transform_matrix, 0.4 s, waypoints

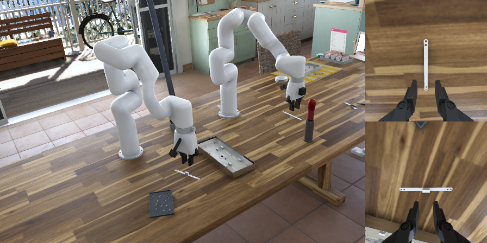R 396 -198 77, 0 0 -100, -94 -33 0, 27. L 353 564 80, 0 0 -100, 5 100 0, 34. Camera 1476 -857 920, -76 46 -46, 55 83 -8
right matrix: 0.334 -0.943 -0.001 0.396 -0.943 -0.334 -0.001 -0.198 0.000 0.001 -1.000 0.077; gripper: 0.027
left matrix: -0.999 0.048 -0.002 0.353 0.048 0.999 -0.003 0.564 0.002 -0.003 -1.000 0.080; gripper: 0.034

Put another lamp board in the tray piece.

right matrix: 0.334 -0.943 -0.001 0.401 -0.943 -0.334 0.000 -0.215 0.000 0.001 -1.000 0.026
